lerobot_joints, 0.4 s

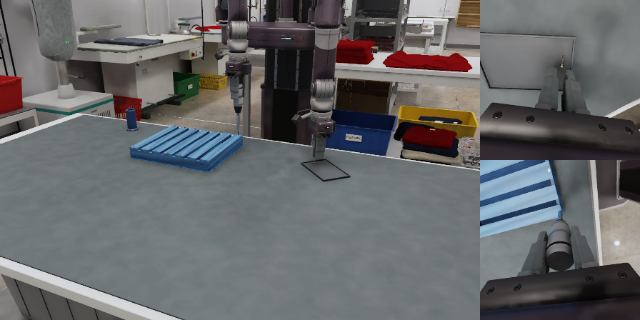R joints -28 29 41 109 -8 2 -48, 307 -57 193, 0 -1 -100, -100 9 0, 33. L joints 13 66 33 84 13 -2 99, 374 262 35, 0 1 -100, -82 -57 -1, 12. Torso joints 861. Base. Camera 1628 515 532, -85 -36 -38, -39 92 0
{"right_j1.pos": -28.2, "right_j2.pos": 28.6, "right_j3.pos": 40.9, "right_j4.pos": 109.1, "right_j5.pos": -8.5, "right_j6.pos": 1.6, "right_j7.pos": -48.3, "right_grip.pos": 35, "left_j1.pos": 12.8, "left_j2.pos": 65.7, "left_j3.pos": 32.8, "left_j4.pos": 83.8, "left_j5.pos": 13.3, "left_j6.pos": -2.4, "left_j7.pos": 98.6, "left_grip.pos": 13, "t1.pos": 860.6, "forward.pos": 0.0, "left.pos": 0.0, "turn_left.pos": 0.0}

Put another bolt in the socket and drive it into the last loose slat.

{"right_j1.pos": -28.6, "right_j2.pos": 28.5, "right_j3.pos": 40.8, "right_j4.pos": 109.2, "right_j5.pos": -8.2, "right_j6.pos": 1.5, "right_j7.pos": -48.2, "right_grip.pos": 0, "left_j1.pos": 12.8, "left_j2.pos": 65.7, "left_j3.pos": 32.9, "left_j4.pos": 83.7, "left_j5.pos": 13.3, "left_j6.pos": -2.5, "left_j7.pos": 98.7, "left_grip.pos": 13, "t1.pos": 860.7, "forward.pos": 0.0, "left.pos": 0.0, "turn_left.pos": 0.0}
